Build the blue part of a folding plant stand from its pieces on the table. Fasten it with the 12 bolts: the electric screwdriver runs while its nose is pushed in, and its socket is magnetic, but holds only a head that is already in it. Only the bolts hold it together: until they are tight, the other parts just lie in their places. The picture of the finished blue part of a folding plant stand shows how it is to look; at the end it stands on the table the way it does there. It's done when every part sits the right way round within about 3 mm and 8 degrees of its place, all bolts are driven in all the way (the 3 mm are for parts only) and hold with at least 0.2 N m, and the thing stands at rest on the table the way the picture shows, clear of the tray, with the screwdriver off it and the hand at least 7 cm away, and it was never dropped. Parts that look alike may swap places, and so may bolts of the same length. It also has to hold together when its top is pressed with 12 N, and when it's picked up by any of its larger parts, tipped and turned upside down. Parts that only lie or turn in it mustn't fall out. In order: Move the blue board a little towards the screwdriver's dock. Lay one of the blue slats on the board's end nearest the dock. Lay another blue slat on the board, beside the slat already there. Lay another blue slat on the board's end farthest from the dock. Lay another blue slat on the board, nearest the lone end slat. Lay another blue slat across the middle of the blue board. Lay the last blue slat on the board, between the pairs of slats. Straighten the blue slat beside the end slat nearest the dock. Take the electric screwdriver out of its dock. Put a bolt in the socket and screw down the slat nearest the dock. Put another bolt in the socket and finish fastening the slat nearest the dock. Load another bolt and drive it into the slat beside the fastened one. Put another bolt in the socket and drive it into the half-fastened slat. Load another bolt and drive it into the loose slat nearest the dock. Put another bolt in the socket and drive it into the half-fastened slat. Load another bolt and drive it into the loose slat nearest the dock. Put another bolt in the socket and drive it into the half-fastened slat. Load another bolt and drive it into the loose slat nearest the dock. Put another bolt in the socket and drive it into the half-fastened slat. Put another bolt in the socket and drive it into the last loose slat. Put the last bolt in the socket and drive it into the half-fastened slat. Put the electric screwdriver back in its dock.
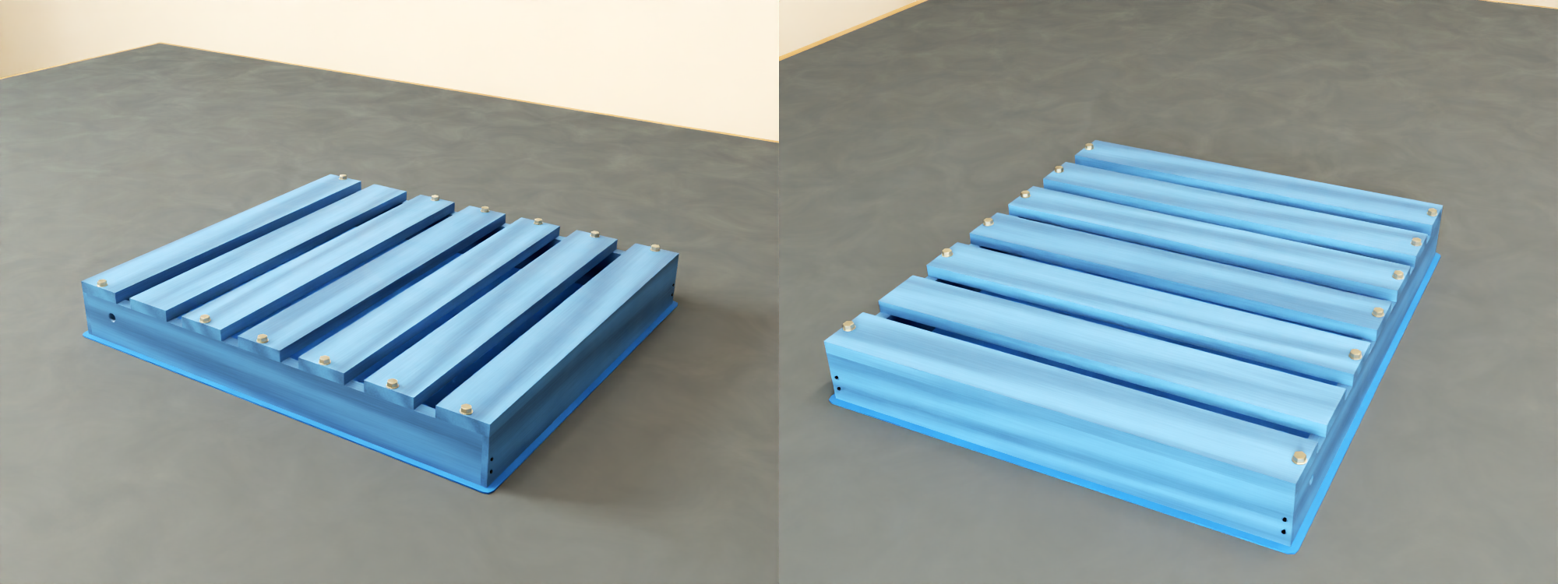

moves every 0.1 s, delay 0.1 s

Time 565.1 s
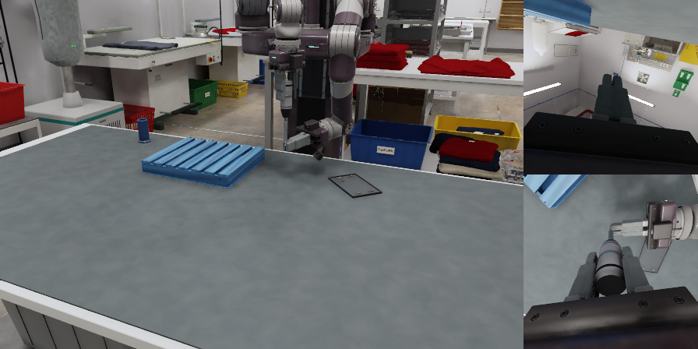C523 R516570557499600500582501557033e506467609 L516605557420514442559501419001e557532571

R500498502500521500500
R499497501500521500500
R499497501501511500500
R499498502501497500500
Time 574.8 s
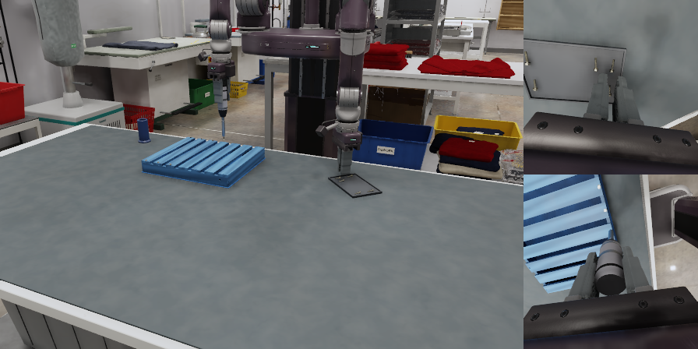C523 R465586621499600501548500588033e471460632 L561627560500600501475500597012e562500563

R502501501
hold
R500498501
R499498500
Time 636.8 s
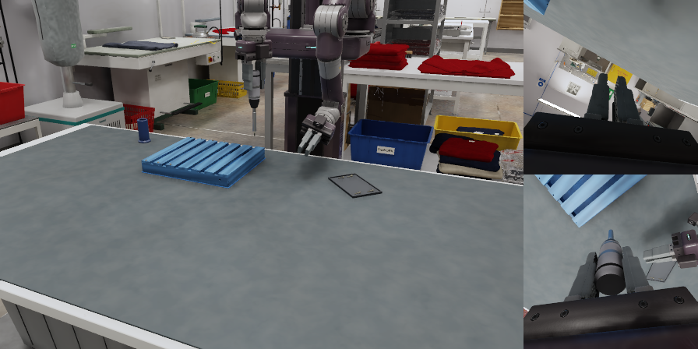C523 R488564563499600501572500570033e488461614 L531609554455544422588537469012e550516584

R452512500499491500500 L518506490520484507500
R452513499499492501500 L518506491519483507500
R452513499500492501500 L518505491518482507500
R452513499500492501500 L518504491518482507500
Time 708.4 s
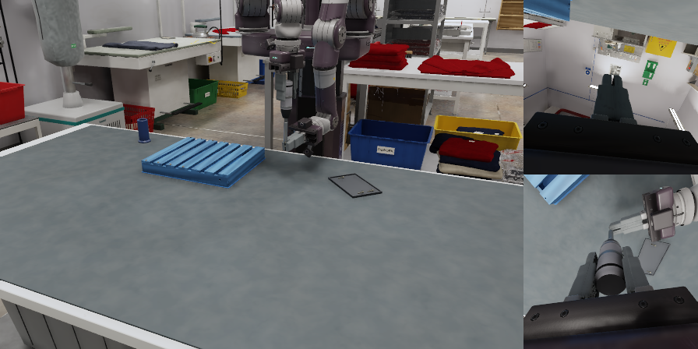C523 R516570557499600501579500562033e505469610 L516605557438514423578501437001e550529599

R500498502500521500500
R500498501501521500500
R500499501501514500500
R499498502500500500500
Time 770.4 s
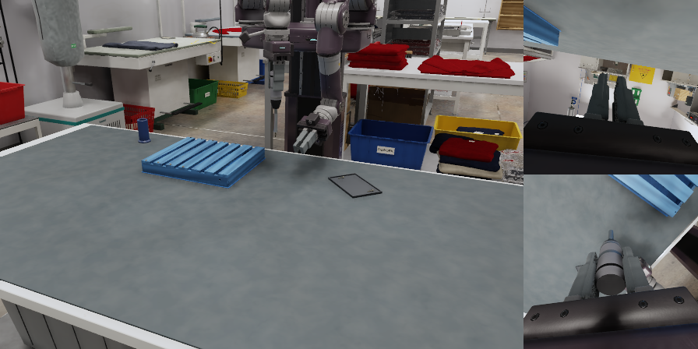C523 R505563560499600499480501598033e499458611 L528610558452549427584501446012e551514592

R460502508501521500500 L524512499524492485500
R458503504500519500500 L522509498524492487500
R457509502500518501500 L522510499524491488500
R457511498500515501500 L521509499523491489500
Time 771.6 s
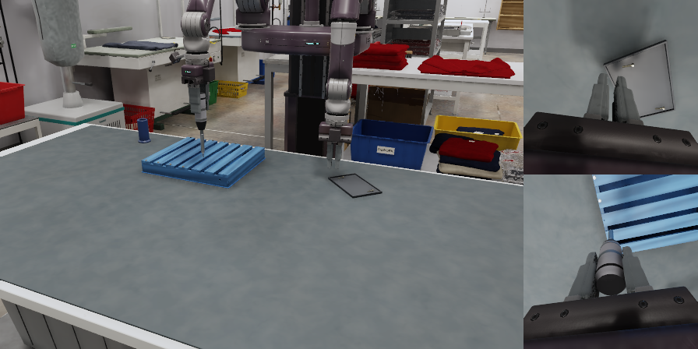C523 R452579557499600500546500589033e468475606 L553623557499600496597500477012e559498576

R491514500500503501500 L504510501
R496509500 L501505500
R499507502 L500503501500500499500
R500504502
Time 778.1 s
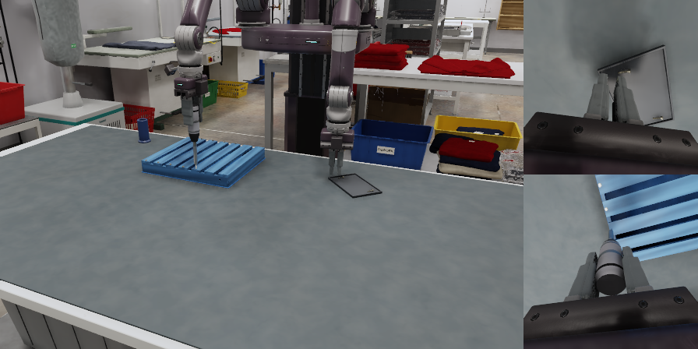C523 R449587557499600500548501588033e467481605 L554627557501600499598499479012e559502575

R501499503
R500499503
R499499502
R498499500
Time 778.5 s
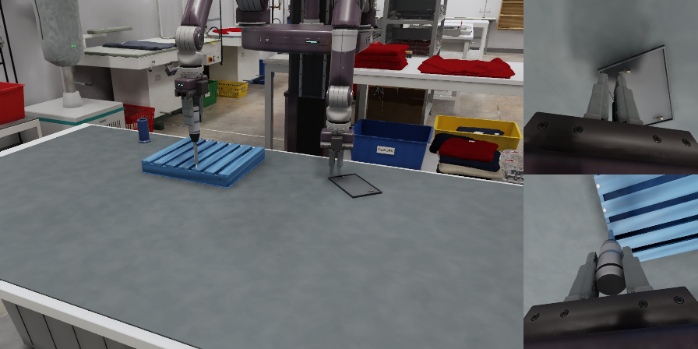C523 R449587557499600500548501588033e466481605 L554627557501600499598499479012e559502575

R498499499
R500499500
R502499501
R502499501
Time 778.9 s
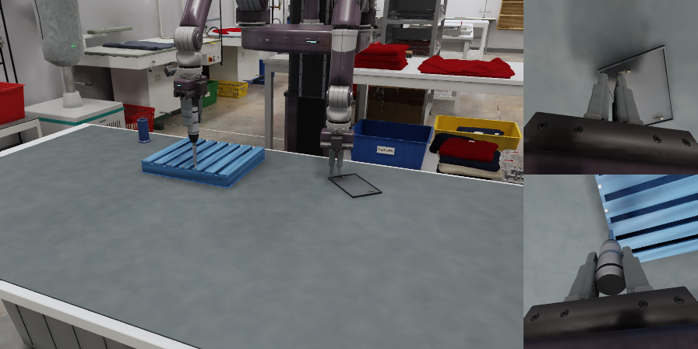C523 R449588557499600500548501588033e466482605 L554627557501600499598499479012e559502575

R502499500
R502499500
R502498500
R501499501
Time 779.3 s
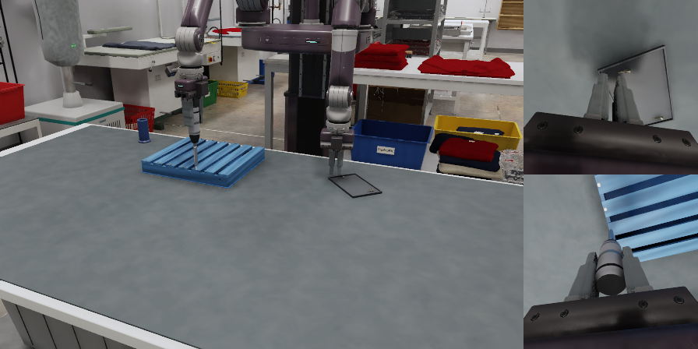C523 R450588556499600500548501588033e467482604 L554627557501600499598499479012e559502575

R499500502
hold
hold
hold
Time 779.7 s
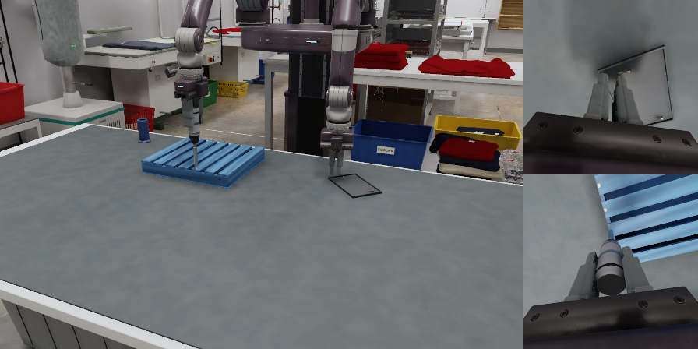C523 R449588557499600500548501588033e467482605 L554627557501600499598499479012e559502575

hold
hold
hold
hold
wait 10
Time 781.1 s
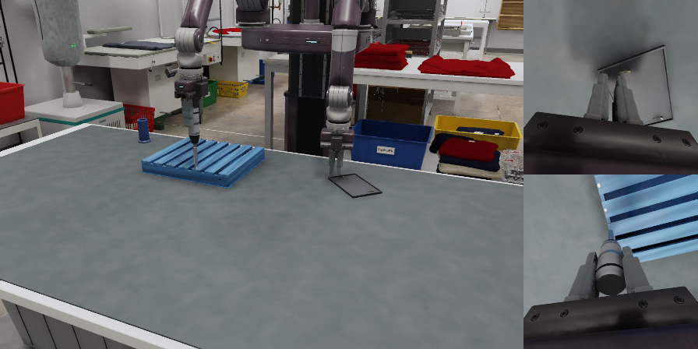C523 R449588557499600500548501588033e466482604 L554627557501600499598499479012e559502575

hold
hold
hold
hold
hold
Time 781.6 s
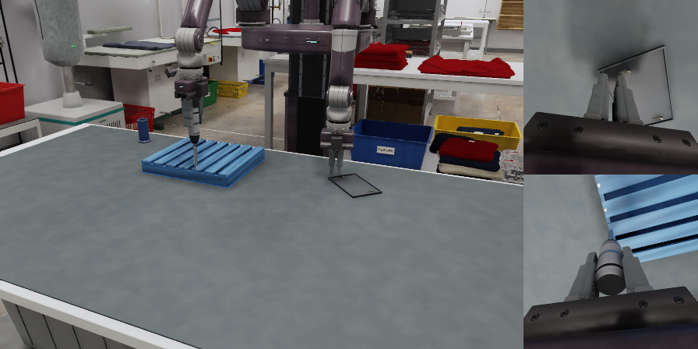C523 R449588557499600500548501588033e466482604 L554627557501600499598499479012e559502575

hold
hold
hold
hold
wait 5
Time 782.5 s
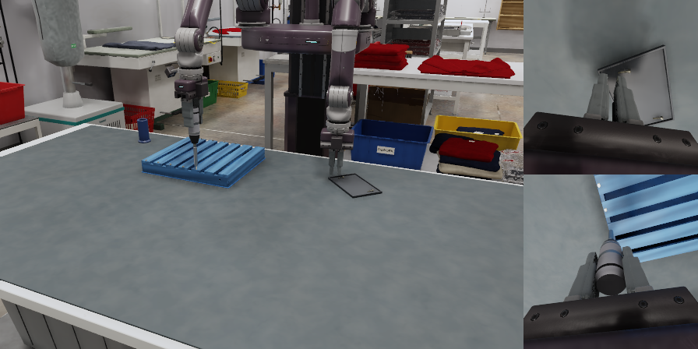C523 R449588557499600500548501588033e466482604 L554627557501600499598499479012e559502575

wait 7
L501499501500499500500
R500500501 L502499500500497500500
R500502502 L503499498500493500500
R500504502 L505499497500488500500
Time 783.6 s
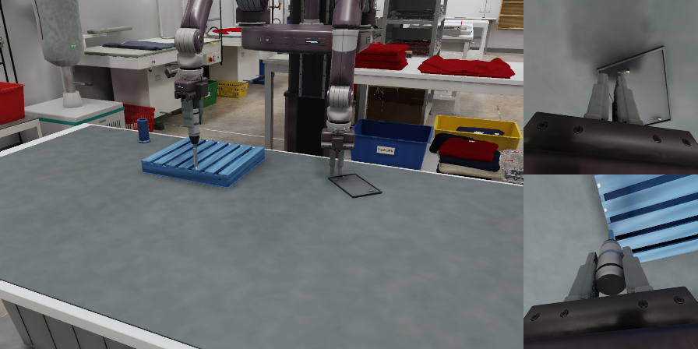C523 R449589557499600500548501588033e466483604 L555627557501600500599499484012e560502574

R500505502 L508499496500483500500
R500504501 L510499494500478500500
R500505501 L511499493500475500500
L511499492500473500500
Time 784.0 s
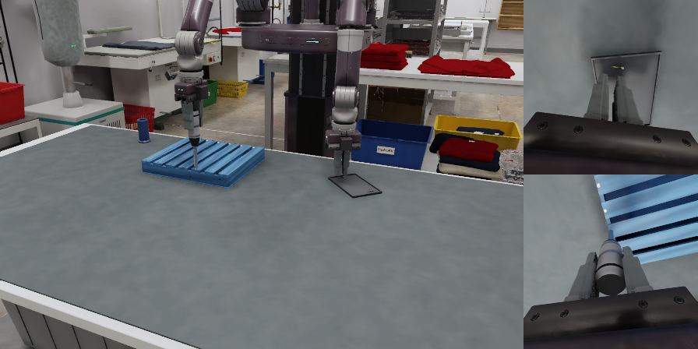C523 R449590557499600500548501588033e466485604 L559627554500600500599500516012e563502573

L511499491500473500500
L512499491500473500500
R500503502 L512498492500473500500
L512498492499473500500
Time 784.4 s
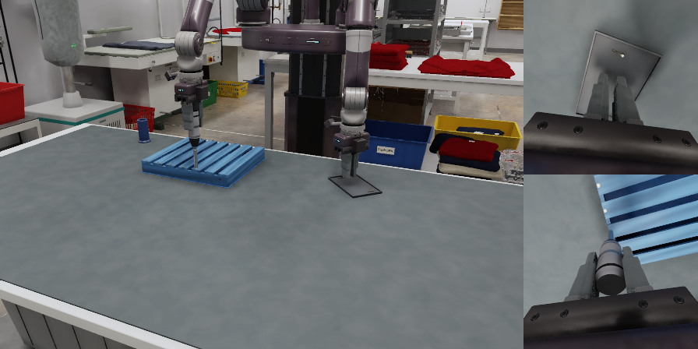C523 R449591557499600500548501588033e466485604 L565627550500600501583500556012e568503572

L512499491499473500500
R500503501 L511499492500473500500
L511499492500473499500
L512499492500473499500
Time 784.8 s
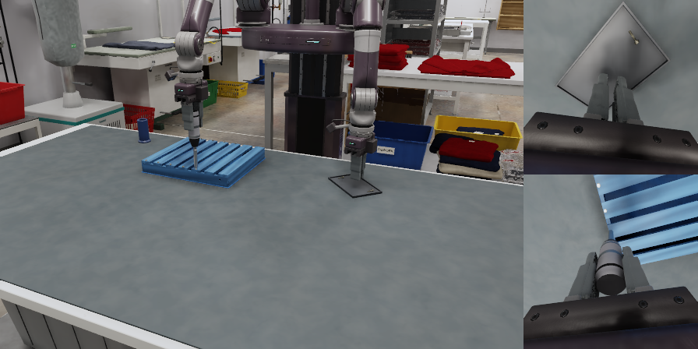C523 R449591557499600500548501588033e466485604 L570627546500600500552500585012e572504570

R500504502 L512498492500473500500
L512498492500473500500
L512499492500473500500
L512499492500473500500
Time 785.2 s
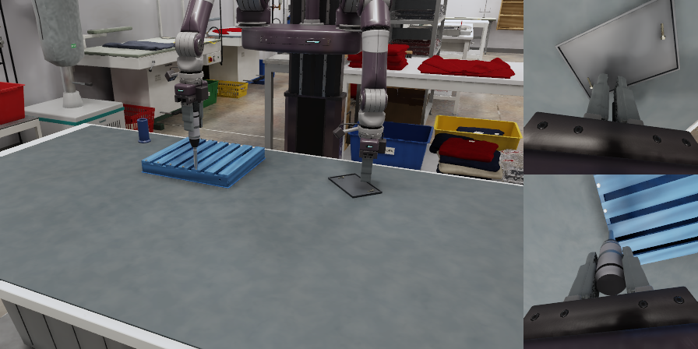C523 R449591557499600500548501588033e466485604 L576626542500600501512499599012e576505569

L510500492499474499500
L509501493499477499500
L508501495500480500500
L506501496500485500500
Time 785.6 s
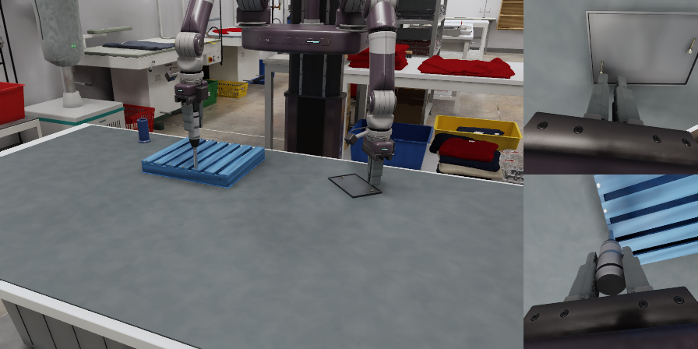C523 R449591557499600500548501588033e466485604 L580627539500600500476499597012e579507569

L504502497499490500500
R500504501 L502502499499495500500
L501501501
R500503502 L500500501
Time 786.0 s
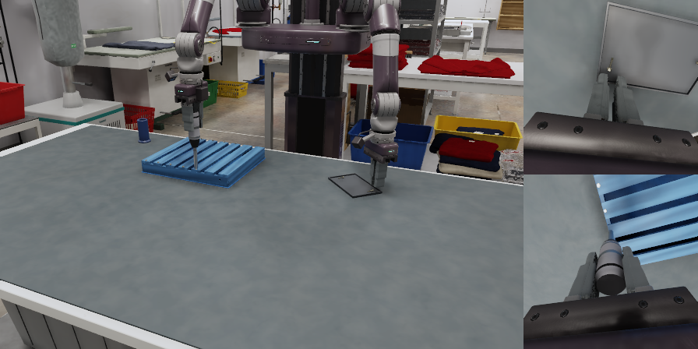C523 R449591557499600500548501588033e466486604 L581628538500600500467500594012e580508569

hold
hold
hold
hold
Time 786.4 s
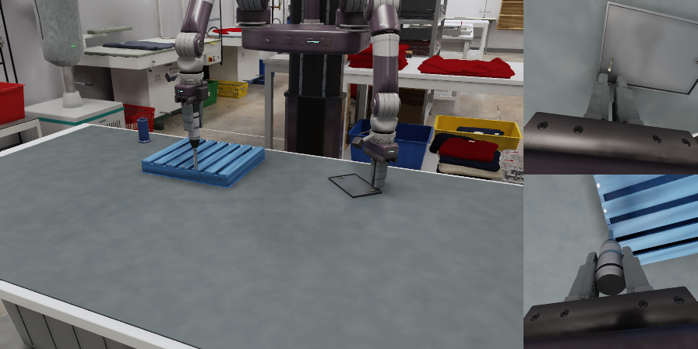C523 R449591557499600500548501588033e466485604 L581628538500600500467500594012e580508569

R500504502
hold
hold
hold
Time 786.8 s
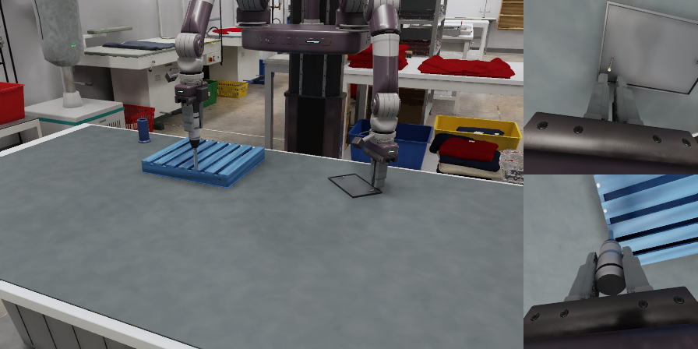C523 R449592557499600500548501588033e466485604 L581628538500600500467500594012e580508569

hold
hold
hold
R500504502
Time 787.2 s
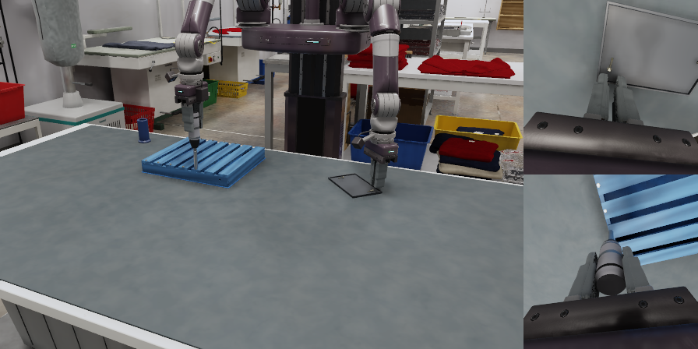C523 R449592557499600500548501588033e466486604 L581628538500600500467500594012e580508569

hold
hold
hold
hold
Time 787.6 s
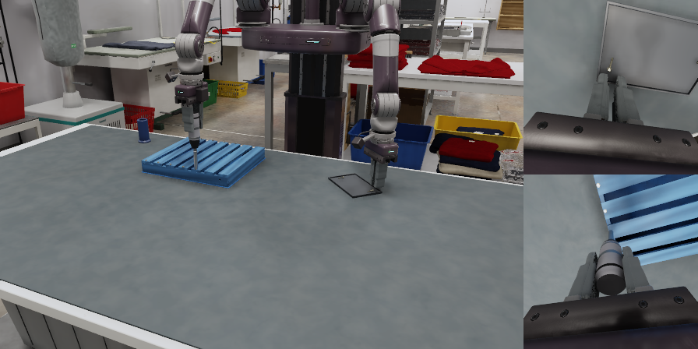C523 R449592557499600500548501588033e466486604 L581628538500600500467500594012e580508569

hold
hold
hold
hold
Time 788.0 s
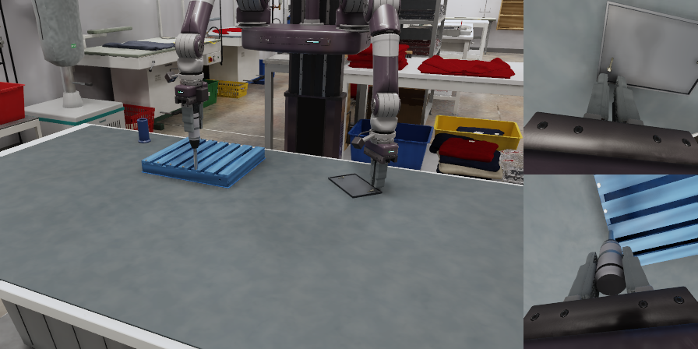C523 R449592557499600500547501588033e466486604 L581628538500600500467500594012e580508569

hold
hold
hold
hold
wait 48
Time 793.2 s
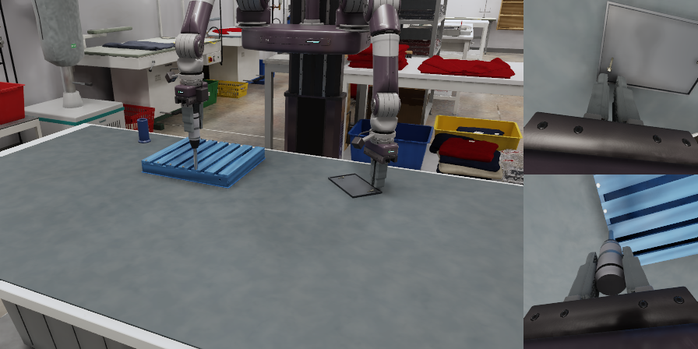C523 R449592557499600500548501588033e466486604 L581628538500600500467500594012e580508569

hold
hold
hold
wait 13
R500502502 L498499500
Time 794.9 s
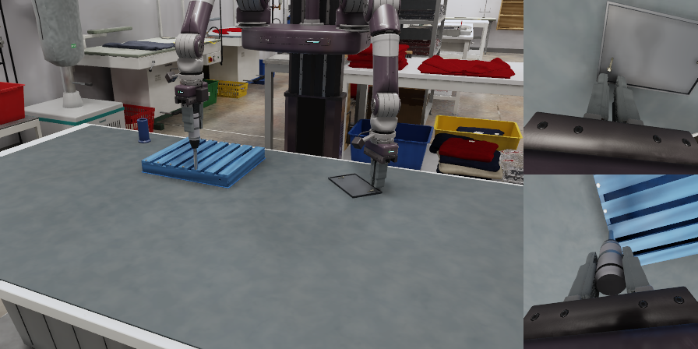C523 R449592557499600500548501588033e466486604 L581628538500600500467500594012e580508569

R500501502 L496499499500501499500
R500499501 L492499497500504499500
R500496501 L489499496500505500500
R501491502 L489500496500505500500
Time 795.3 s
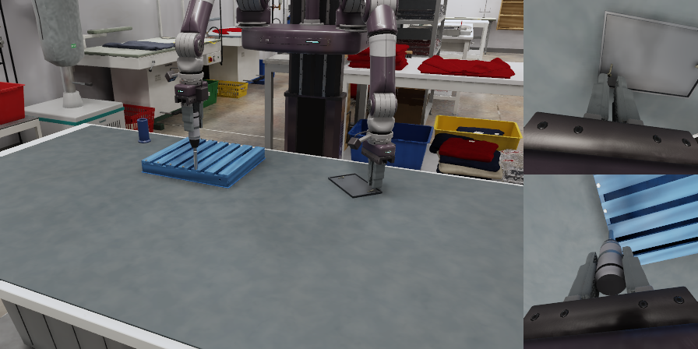C523 R449591557499600500548501588033e466485604 L578628536500600500472500596012e578509568

R503485502 L491501496500505500500
R509479502 L494502498500504500500
R516479504 L498503500
R523479504 L500503501499500500500
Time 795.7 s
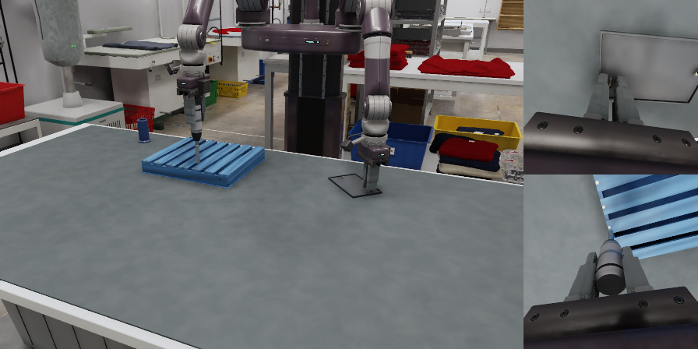C523 R453584557498600499548501588033e469478605 L575630535501600500477500597012e576511568

R529480505 L500502502
R534481506 L499500503
R538482506 L499499505
R539483507 L498499506
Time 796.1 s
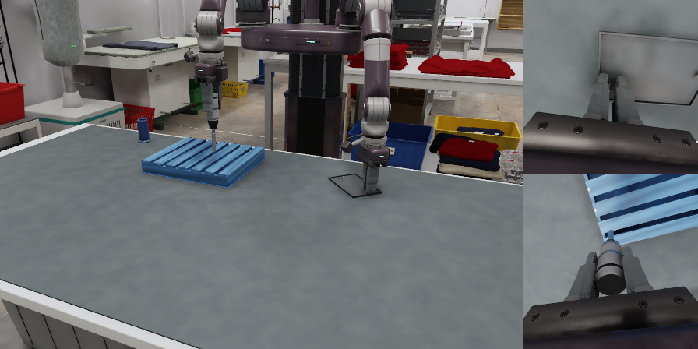C523 R468576559498600499548502588033e478468607 L575631535501600500477500597012e576511568

R539483508 L498499506
R539482507500500499500 L499499505
R538482507 L499499505
R533485507
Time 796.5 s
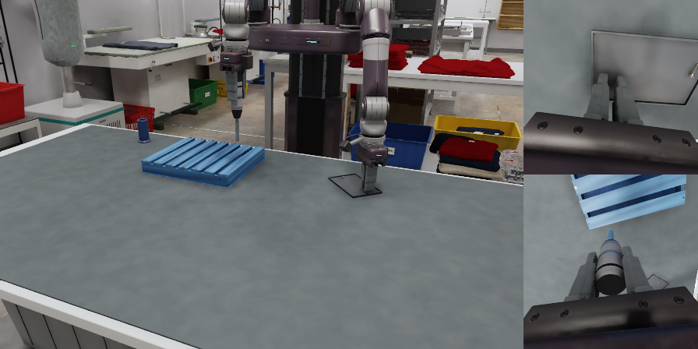C523 R485569561498600499548502588033e488461610 L575631537501600500477501597012e575510569

R527488505 L499498502
R520490504 L500497501
R513493503 L501496500
R506495502 L503495501
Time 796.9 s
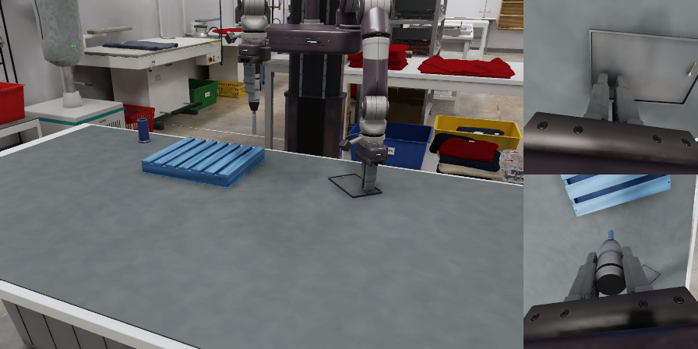C523 R494565563499600499548501588033e493458612 L575630537501600500477500597012e575510568

R502497502 L506494502
L509495503
L511496504
L511496503
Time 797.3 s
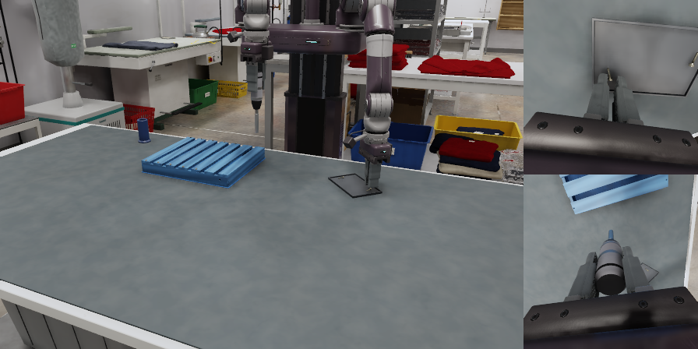C523 R495565563499600499548501588033e494457612 L579628538501600500477500597012e578508569

L508496502
hold
L501499502
L500499502
hold
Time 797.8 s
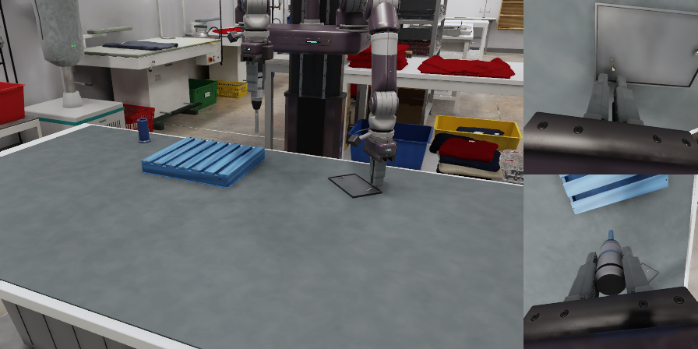C523 R495565563499600499548501588033e494457612 L581628539501600500477500597012e580507569

hold
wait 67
L499499501500500500503
L497499500500498500500
L494500498500495500495
